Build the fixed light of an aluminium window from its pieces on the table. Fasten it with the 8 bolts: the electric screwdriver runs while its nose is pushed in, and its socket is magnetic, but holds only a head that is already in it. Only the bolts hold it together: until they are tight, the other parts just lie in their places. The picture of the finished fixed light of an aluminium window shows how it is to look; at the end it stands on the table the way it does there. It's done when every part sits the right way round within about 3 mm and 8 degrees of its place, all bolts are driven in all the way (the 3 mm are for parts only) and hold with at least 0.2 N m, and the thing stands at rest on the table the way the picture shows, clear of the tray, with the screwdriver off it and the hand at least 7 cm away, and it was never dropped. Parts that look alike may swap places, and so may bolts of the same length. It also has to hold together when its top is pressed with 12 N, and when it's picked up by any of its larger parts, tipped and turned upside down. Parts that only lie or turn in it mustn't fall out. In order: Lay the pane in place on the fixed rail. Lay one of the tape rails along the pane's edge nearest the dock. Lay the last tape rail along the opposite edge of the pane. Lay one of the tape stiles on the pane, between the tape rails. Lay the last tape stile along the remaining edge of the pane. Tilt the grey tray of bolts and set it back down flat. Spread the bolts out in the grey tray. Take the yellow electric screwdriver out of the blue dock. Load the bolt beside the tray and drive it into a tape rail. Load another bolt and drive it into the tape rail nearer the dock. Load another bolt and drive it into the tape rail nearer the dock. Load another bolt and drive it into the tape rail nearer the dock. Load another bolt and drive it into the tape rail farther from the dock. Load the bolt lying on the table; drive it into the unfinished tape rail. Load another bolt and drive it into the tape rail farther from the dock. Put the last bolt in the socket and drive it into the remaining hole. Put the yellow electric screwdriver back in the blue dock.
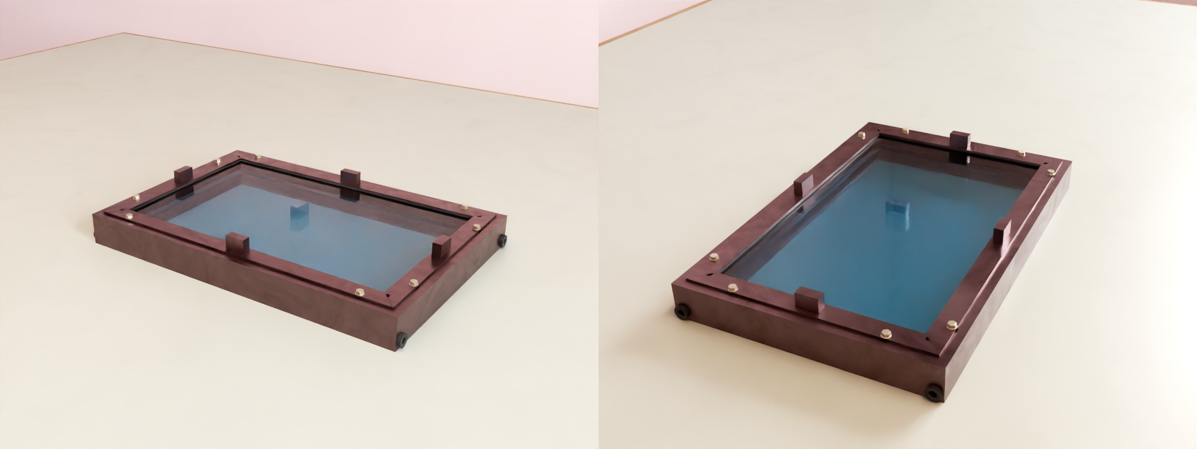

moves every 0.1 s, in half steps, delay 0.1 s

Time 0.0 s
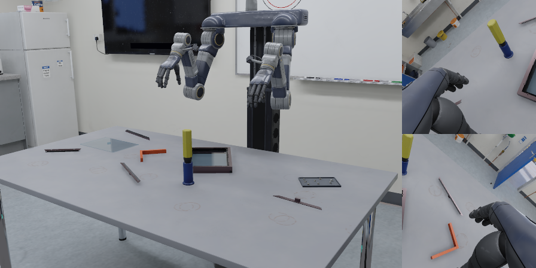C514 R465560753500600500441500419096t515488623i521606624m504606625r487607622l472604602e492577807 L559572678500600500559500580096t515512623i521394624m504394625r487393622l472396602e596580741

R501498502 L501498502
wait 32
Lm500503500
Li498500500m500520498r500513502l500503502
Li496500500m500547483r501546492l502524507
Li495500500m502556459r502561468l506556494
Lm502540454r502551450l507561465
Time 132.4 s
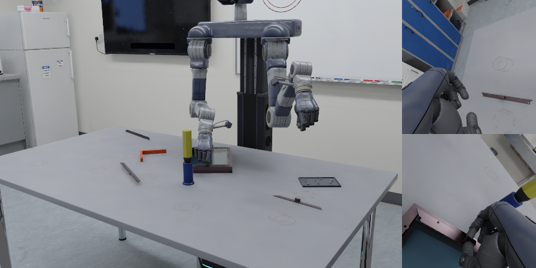C514 R506640677498600494489494401000t518535606i519554608m506543570r490541562l479540556e497597783 L590587613500600500503500600013t518473606i517433608m506456574r490460566l479461560e584591691

R500500500
hold
R502500499
R500502500t501502500
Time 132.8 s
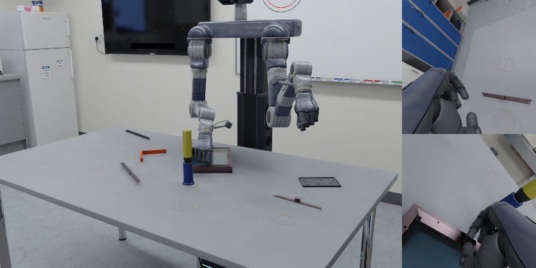C514 R506640677498600494489494401000t517535606i519553608m506543569r490541562l479540556e497597783 L590587613500600500503500600013t518473606i517433608m506456574r490460566l479461560e584591691

R500502503
hold
R501502504
hold
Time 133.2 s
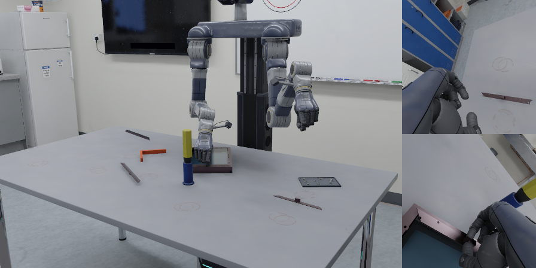C514 R506640677498600494489494401000t518534607i519553608m506543569r490541562l479540556e497597783 L590587613500600500503500600013t518473606i517433608m506456574r490460566l479461560e584591691

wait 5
Ri500498499
Rt500501500i500499500
Rt500499500i500501500
Rt500498500i500502500
Rt500496501i499503500
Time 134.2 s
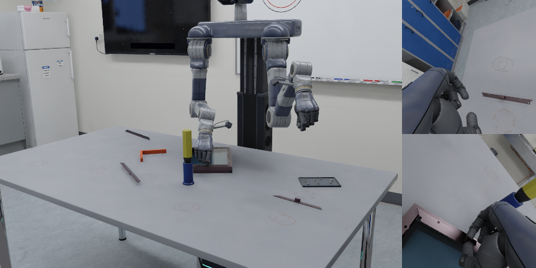C514 R506641677498600494489494401000t517534606i519554608m506543569r490541562l479540556e497597783 L590587613500600500503500600013t518473606i517433608m506456574r490460566l479461560e584591691

Rt500495502i499504500
Rt500493502i499510500m500500501r500500501l500500501
Rt500493502i499510500m500500502r500500502l500500502
Rt500499499i499506500l500499502
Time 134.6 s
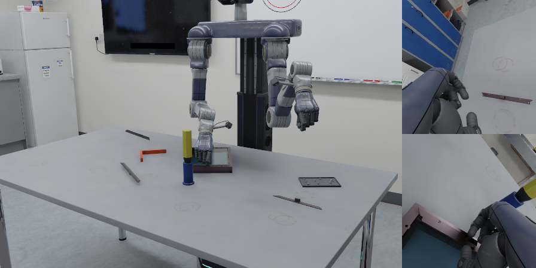C514 R507641677498600494489494401009t517528608i518561608m506543570r490541562l479540556e497597783 L590587613500600500503500600013t518473606i517433608m506456574r490460566l479461560e584591691

Rt500503498i500501500m500500503r500500502l500500502
Rt500504498i500499500m500500503r500500502
Rl500500501
hold
hold
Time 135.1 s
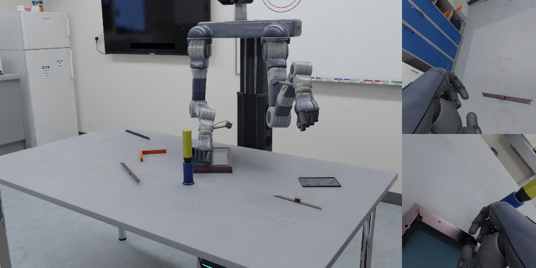C514 R507641677498600494489494401009t517530606i518564608m506543574r490541565l478539559e497597783 L590587613500600500503500600013t518473606i517433608m506456574r490460566l479461560e584591691

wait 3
R500498503
R500488503
R500476503
R499460498499500498500
R498448494
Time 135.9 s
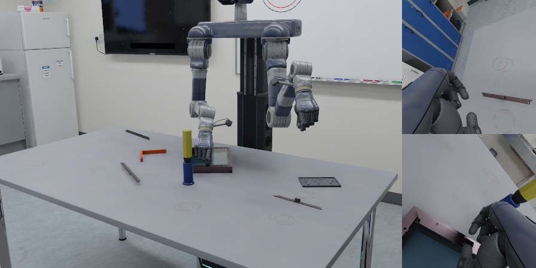C514 R507637677498600494489494401009t517530606i518564608m506543574r490541565l478539559e497597783 L590587613500600500503500600013t518473606i517433608m506456574r490460566l479461560e584591691

R495450491
R496462493
R499478498
hold
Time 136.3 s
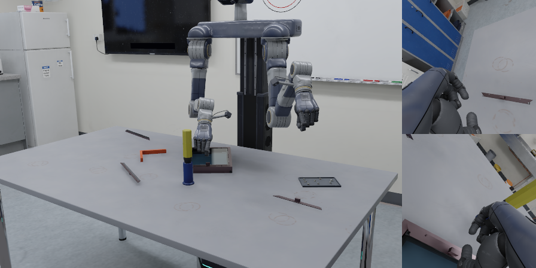C514 R506628675499600494489494401009t517530606i518564608m506543574r490541565l478539559e496597780 L590587613500600500503500600013t518473606i517433608m506456574r490460566l479461560e584591691

hold
hold
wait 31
R500496500 L498502501500502500500
R501482502 L499514496500508500500
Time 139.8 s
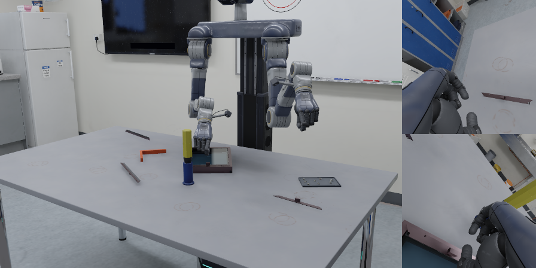C514 R506628675499600494489494401009t517530606i518564608m506543574r490541565l478539559e496597779 L590587613500600500503500600013t518473606i517433608m506456574r490460566l479461560e584591691

R498468504 L499532490498516501500
R491448508500502497500 L497554481496526501500
R479438515502506499500 L495574475496534501500
R453446534500512500500 L494584471496538501500
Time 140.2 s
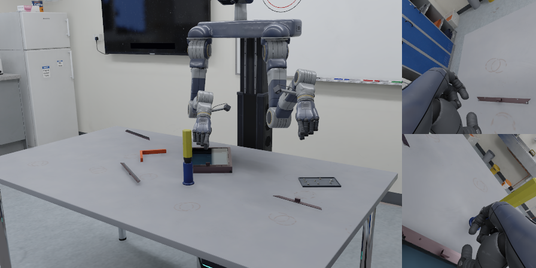C514 R504618676500600494487494401009t517530606i518564608m506543574r490541565l478539559e495597777 L590599608499600498522502597013t518473606i517433608m506456574r490460566l479461560e585592695

R429462552500520500500 L495588470496540501500
R419468563502524499500 L494590471496542501500
R418470564502524499500 L494588468496542501500
R418472561502524499500 L494582468496538501500
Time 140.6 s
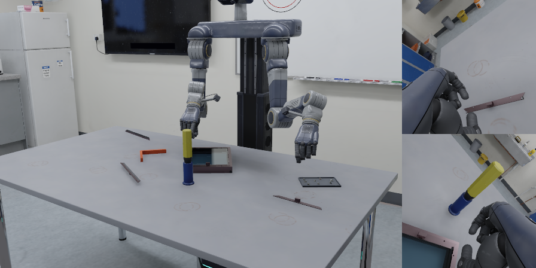C514 R490610687499600494474494404009t517530606i518564608m506543574r490541565l478539559e497597783 L589616602498600497547503588013t518473606i517433608m506456574r490460566l479461560e587592695

R420472560503524500500 L497572471494534502500
R419472563503524500500 L496554480496526501500
R418472567502524499500 L498532488497516500500
R416472568502524499500 L497512497498508501500
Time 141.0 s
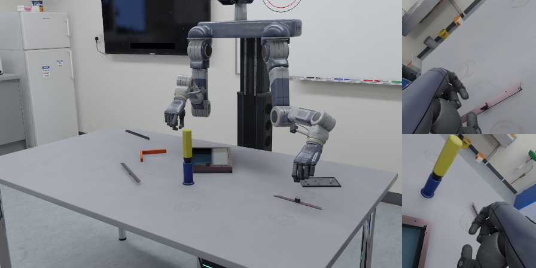C514 R472604700499600495457495410009t517530606i518564608m506543574r490541565l478539559e501597788 L588631596496600496566506575013t518473606i517433608m506456574r490460566l479461560e589590689

R416470565503524500500
R418468564503524500500
R417468562502524499500
R415470561502524499500
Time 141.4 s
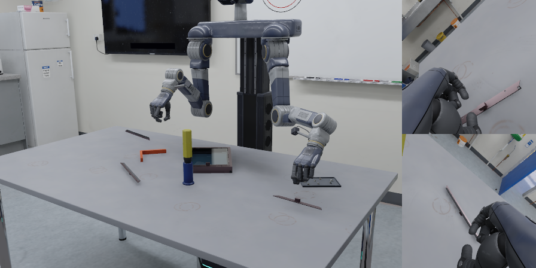C514 R454598714499600496441497419009t517530606i518564608m506543574r490541565l478539559e501597787 L588632595495600496567506574013t518473606i517433608m506456574r490460566l479461560e590589688

R415472561503524500500
R415472561503524500500
R417472562502524499500
R418470561502524499500
